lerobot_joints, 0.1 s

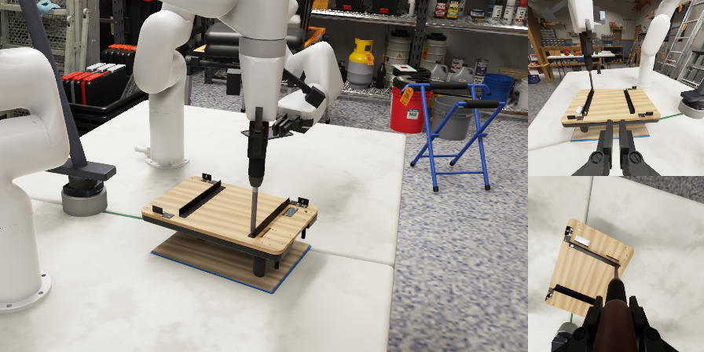R joints -32 -17 51 118 14 73 -1, 445 -146 282, 0 1 -100, 25 -97 -1, 33. L joints -1 14 -11 129 64 98 -148, 419 172 203, -26 -95 -18, -97 26 0, 8. Camera 670 -1010 610, -22 89 -40, 96 26 5
{"right_j1.pos": -31.9, "right_j2.pos": -16.6, "right_j3.pos": 51.1, "right_j4.pos": 118.2, "right_j5.pos": 13.9, "right_j6.pos": 73.0, "right_j7.pos": -0.9, "right_grip.pos": 38, "left_j1.pos": -0.8, "left_j2.pos": 14.1, "left_j3.pos": -11.0, "left_j4.pos": 129.5, "left_j5.pos": 63.9, "left_j6.pos": 98.4, "left_j7.pos": -148.5, "left_grip.pos": 9}

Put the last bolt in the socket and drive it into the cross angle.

{"right_j1.pos": -31.8, "right_j2.pos": -16.6, "right_j3.pos": 51.2, "right_j4.pos": 119.1, "right_j5.pos": 14.0, "right_j6.pos": 71.9, "right_j7.pos": -1.0, "right_grip.pos": 0, "left_j1.pos": -0.8, "left_j2.pos": 14.2, "left_j3.pos": -10.9, "left_j4.pos": 129.4, "left_j5.pos": 63.9, "left_j6.pos": 98.4, "left_j7.pos": -148.5, "left_grip.pos": 10}
